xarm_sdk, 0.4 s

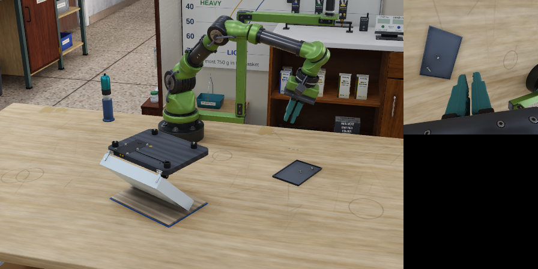R 197 415 191, -3 -31 -95, 10 -95 31, 10. Camera 1824 575 840, -88 -24 -40, -26 97 -1
arm.set_servo_cartesian([196.8, 414.8, 190.8, 162.0, 3.6, 4.7])
arm.set_gripper_position(92)

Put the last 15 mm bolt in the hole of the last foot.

arm.set_servo_cartesian([151.3, 466.1, 118.7, 175.7, 15.6, 15.2])
